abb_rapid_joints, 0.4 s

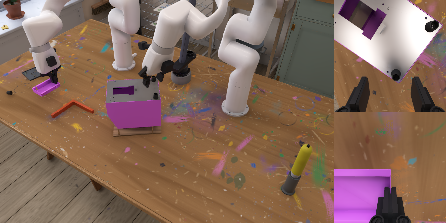R joints -10 0 -8 140 12 43 71, 443 -427 99, -1 15 -99, -99 12 3, 0. L joints 12 -21 12 132 22 65 -93, 390 108 278, -2 -29 -96, -96 29 -7, 56. Camera 1132 648 928, -63 -41 -66, -55 84 1
T_ROB_R: MoveAbsJ [-9.9,0.0,-7.7,140.0,11.5,43.4,70.7], vmax, fine, tool0;
T_ROB_R: g_MoveTo 0.0;
T_ROB_L: MoveAbsJ [12.0,-21.3,12.1,131.8,22.4,64.9,-92.6], vmax, fine, tool0;
T_ROB_L: g_MoveTo 55.8;

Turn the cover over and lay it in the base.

T_ROB_R: MoveAbsJ [-9.9,-6.8,-8.2,135.6,27.1,63.1,81.7], vmax, fine, tool0;
T_ROB_L: MoveAbsJ [16.4,-21.4,-3.5,137.1,56.5,65.3,-111.8], vmax, fine, tool0;
T_ROB_L: g_MoveTo 88.7;
